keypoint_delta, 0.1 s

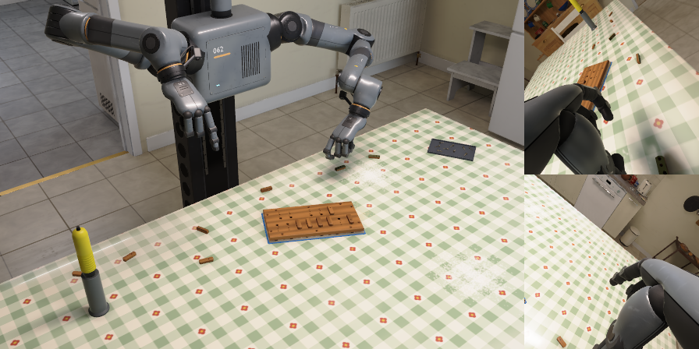R -158 604 1087, 0 100 0, 58 0 -81, 71, tips 17 -13 122, 29 105 124, 6 44 75, -13 40 67. L 227 874 1432, 1 100 -2, 67 1 75, 29, tips 17 -15 108, 27 -77 109, 6 -44 75, -13 -40 67. Base. Camera 950, -1 55 84, 100 2 0

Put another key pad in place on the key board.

R500500500497500503503500496t500500500i500500500m500500500r500500501 L509527530506500500489500504t500500500i500500500m500500500r500500500 B500500500
